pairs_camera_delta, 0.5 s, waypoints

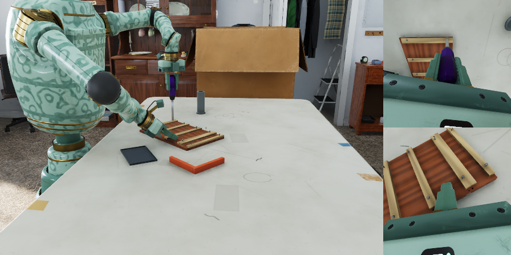R -68 37 1325, 74 47 47, 39 27 -88, 0. L -87 -181 1523, 0 95 30, 88 -15 45, 27. Base. Camera 458, -1 -95 -30

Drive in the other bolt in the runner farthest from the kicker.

R: position x=-1 y=+7 z=+0 rotation rx=-0.4 ry=+0.0 rz=+1.0 | L: position x=+1 y=+3 z=+1 rotation rx=-0.1 ry=+0.7 rz=-0.1 grip=-27 | base forward=+0 left=-1 turn_left=+0.0
